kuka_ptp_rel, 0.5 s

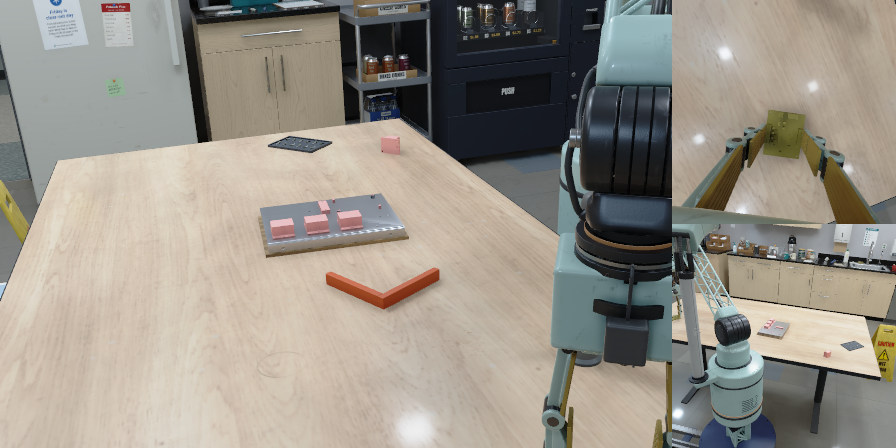R joints -3 49 83 0 48 -3, 923 55 39, 0 0 -100, -10 99 0, 68. Torso joints 5. Base. Camera 1527 86 550, -83 -42 -38, -43 90 -6

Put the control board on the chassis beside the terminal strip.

PTP_REL {A1 -0.01, A2 -1.09, A3 -0.41, A4 0.00, A5 1.51, A6 0.02}
GRIP(58.6)
